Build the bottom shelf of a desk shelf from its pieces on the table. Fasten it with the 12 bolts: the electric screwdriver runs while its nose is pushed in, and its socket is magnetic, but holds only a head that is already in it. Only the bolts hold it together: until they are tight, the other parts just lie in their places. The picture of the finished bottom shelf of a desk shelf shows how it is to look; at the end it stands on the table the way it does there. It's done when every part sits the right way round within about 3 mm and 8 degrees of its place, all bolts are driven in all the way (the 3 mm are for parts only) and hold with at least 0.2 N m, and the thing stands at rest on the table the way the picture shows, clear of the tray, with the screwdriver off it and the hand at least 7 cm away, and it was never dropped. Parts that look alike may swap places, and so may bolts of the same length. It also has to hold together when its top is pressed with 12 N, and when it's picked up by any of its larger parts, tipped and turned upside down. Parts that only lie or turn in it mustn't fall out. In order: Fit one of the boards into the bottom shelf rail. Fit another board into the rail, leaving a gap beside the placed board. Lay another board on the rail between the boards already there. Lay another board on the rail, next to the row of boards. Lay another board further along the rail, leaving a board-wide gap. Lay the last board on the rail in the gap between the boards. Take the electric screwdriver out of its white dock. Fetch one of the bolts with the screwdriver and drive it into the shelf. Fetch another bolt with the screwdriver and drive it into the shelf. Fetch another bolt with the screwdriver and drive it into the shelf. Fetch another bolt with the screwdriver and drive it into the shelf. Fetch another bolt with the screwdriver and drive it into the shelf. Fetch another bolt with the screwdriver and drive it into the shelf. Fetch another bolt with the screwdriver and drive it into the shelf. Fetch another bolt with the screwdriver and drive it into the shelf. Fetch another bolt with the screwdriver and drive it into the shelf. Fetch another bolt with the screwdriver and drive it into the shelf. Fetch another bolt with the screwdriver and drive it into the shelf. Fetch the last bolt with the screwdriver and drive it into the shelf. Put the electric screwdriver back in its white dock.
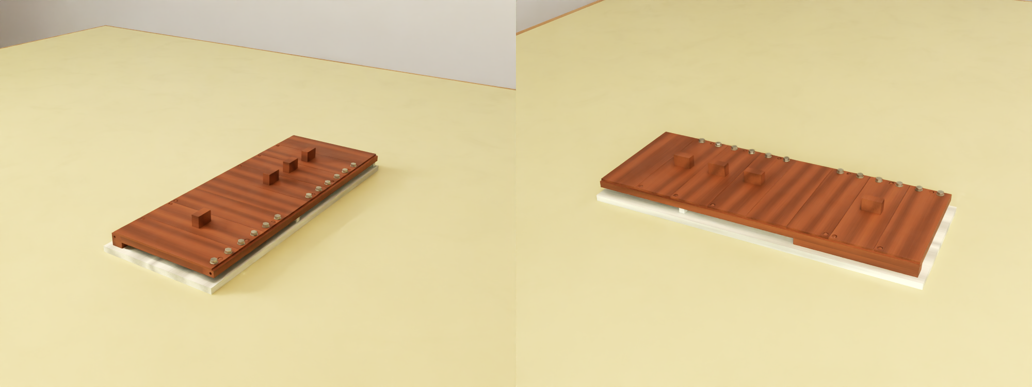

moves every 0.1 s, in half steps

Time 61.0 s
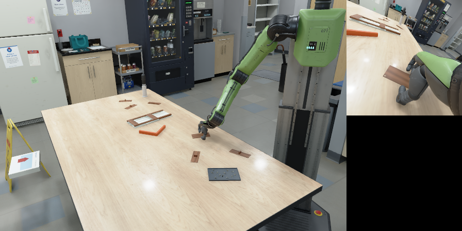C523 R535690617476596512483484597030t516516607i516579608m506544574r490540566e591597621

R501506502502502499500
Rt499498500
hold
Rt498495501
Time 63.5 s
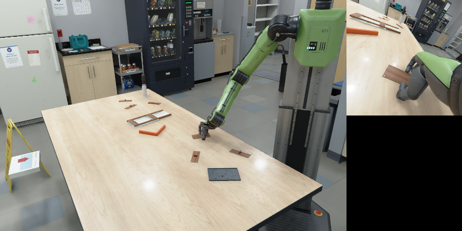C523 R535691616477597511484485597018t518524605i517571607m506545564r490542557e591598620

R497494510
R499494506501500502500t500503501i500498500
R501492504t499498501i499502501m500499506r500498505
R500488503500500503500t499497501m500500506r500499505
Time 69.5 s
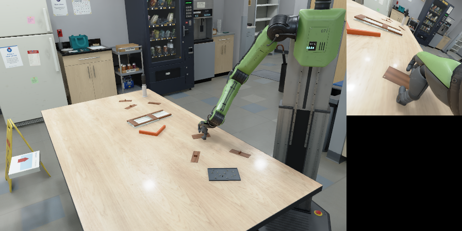C523 R535690616478597512479484597030t516516607i516578608m506544574r490540566e591597622

R500508500500500497500
R500506500
R501506502
R501506502
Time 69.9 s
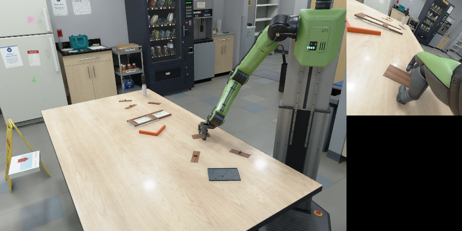C523 R536690615479597511479484597028t517518607i516578608m506544574r490540566e591598621

hold
Rt499496501
Rt499494501
Rt498493501
Rt497492501
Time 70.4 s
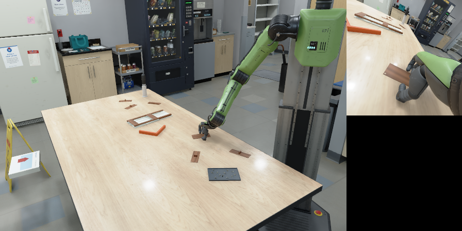C523 R536691614479597510479485597025t518521606i516578608m506544574r490540566e591598621

Rt497491501
Rt497490501
Rt496488501
Rt496487501
Rt497494500i500496500
R493504511t498497500i500498500m500500499r500500499
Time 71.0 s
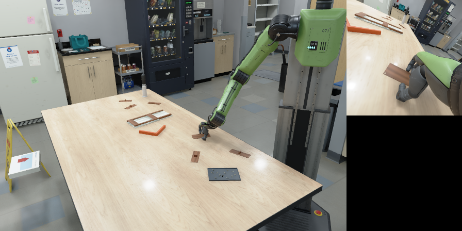C523 R536691614478597510479486597024t518521607i516577608m506544574r490540566e591598621

R493506511t498499499i500497499m500500497r500500497
Rt498499500i500497499
R492500516506502498500t498499501i500496499m500500497r500500497
Rt499500501i501496499m500500497r500500497
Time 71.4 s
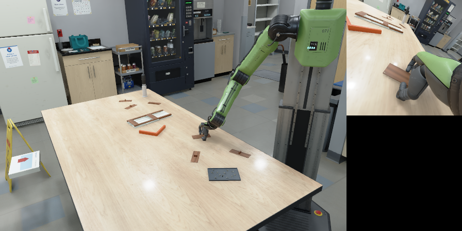C523 R536691613479597510480485597020t518524604i517573607m506544571r490540563e591598620

R492500516504500499500i500496500m500500497r500500497
R495500516t499502502m500500497r500500497
Rm500500497r500501497
Ri501497499m500500497
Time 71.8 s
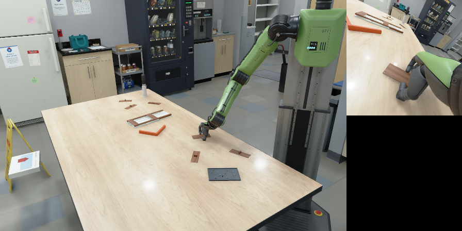C523 R536691614479597510479485597020t518523604i517572607m506544567r490541559e591598620

R494498515t499503501
R495496516m500501498r500501499
R494496515503500500500i500497500
R494496512
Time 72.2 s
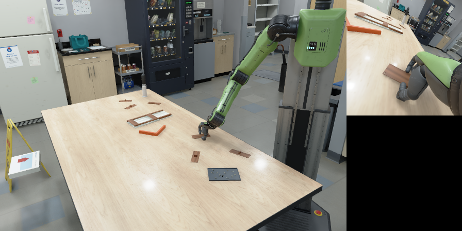C523 R536691615479597511479485597020t517523605i517571607m506545564r490542557e591598621

R496494508501500502500
R498490507
R500486503500500503500t500504499i500497499
R500482500501498504500
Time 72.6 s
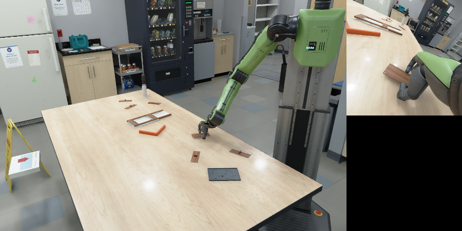C523 R535689616478597511479484597019t517524606i517571607m506545564r490542557e591597622

R500478500499498506500t500503500
R500472500499498506500t500503500
R501470502499498506500t500497501i500501501m500499509r500498508
R500502500500500500500
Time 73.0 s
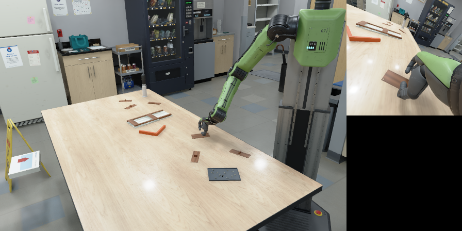C523 R535684616474596511478483596016t517525606i517569607m506544569r490541562e591594627

Rm500499508
Rr500500503
Rr500500501
hold
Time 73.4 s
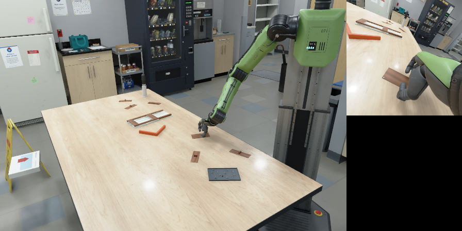C523 R535686615475596511479484596018t517524606i517570607m506543574r490540566e591595625

hold
hold
hold
R500492500500500503500t499493500i499508500
R501474502499498506500t499492501i499509500
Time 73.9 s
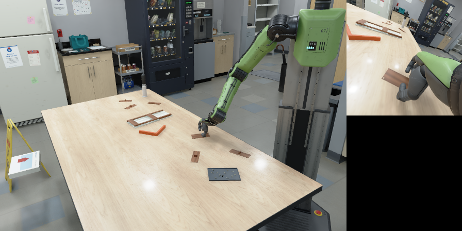C523 R535685615474596511479484596024t517520606i517574608m506543574r490540566e591595626

R501470502499496506500i499507500
R501482502
hold
hold
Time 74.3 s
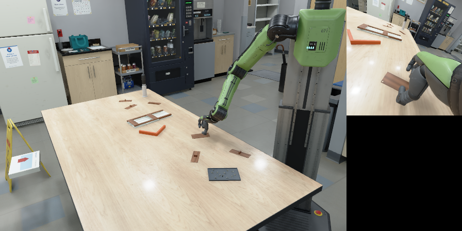C523 R535681616472595510477483596030t516516607i516578607m506543574r490540566e590592629

hold
hold
hold
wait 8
R500498500
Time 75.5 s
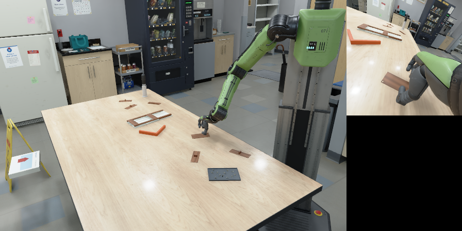C523 R535681616472595510477483596030t516516607i516578607m506543574r490540566e590592629

R500492500500500503500
R498488501
R497490502500502503500
R494498502500502503500
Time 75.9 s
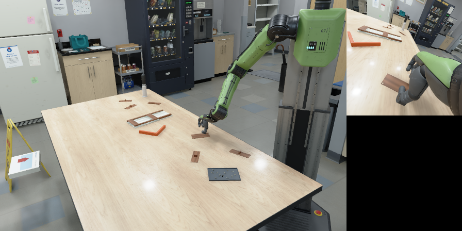C523 R535680616470595510478483596030t516516607i516578607m506543574r490540566e590591630

R497504502500504503500
R500506503500504503500
hold
hold
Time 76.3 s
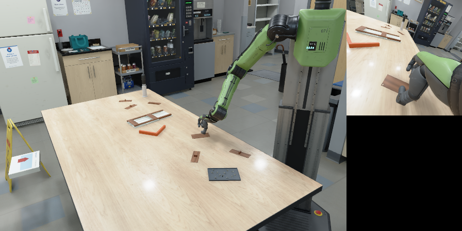C523 R534680616469595510481483597030t516516607i516578607m506543574r490540566e590591629

R500500500500500500500
hold
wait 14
R500504500
R500526500501502494500
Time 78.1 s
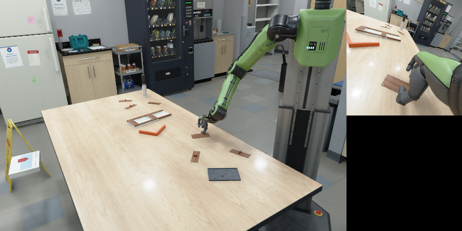C523 R534681617469595510481483597030t516516607i516578607m506543574r490540566e590592629

R500544497500504490500
R500540497501504492500
R500528497502504493500
R500518500502502496500
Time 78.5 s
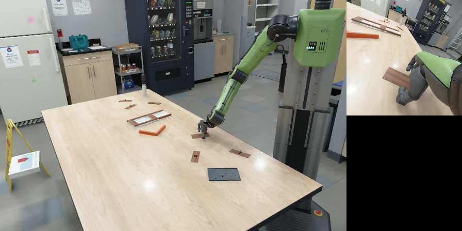C523 R534689616476596512483484597030t516516607i516578607m506543574r490540566e591597622

R500512500500500497500
R500508500
R502506499
R501506502502502499500
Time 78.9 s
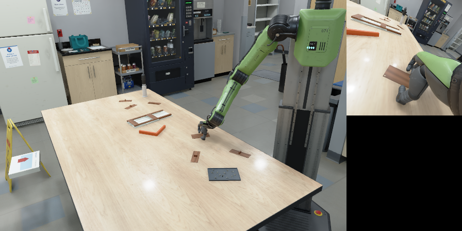C523 R535690616477597511483484597029t517517607i516578607m506543574r490540566e591598621

hold
Rt499498500
R496504505t498496501
Rt497495501
R496502508502500499500t497494501
R496502508t497493501
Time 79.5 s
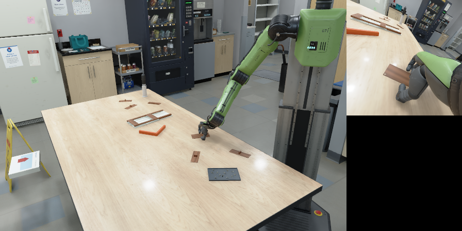C523 R535691615477597511483485597026t518520606i516578607m506543574r490540566e591598620

Rt496491501
hold
Rt495489501
Rt495488501
Rt497496500i500499500
R495504509t498498500i500497500m500500499r500500499
